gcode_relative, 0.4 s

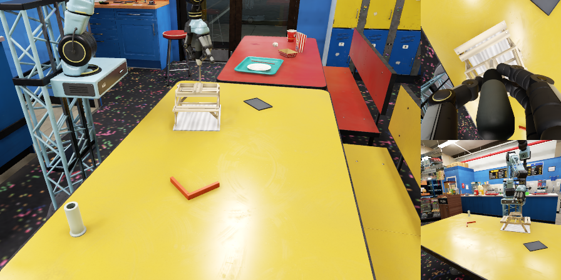R 540 235 305, 2 0 -100, 91 -42 2, 24, tips 0 -22 175, 30 18 177, 0 25 177, -30 105 172. Base. Camera 826 -1326 729, -12 86 -49, 99 14 -1

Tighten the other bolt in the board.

G91 G1 X2.9 Y-1.9 Z-0.7 A0.1 B-0.4 C15.7 S9.0
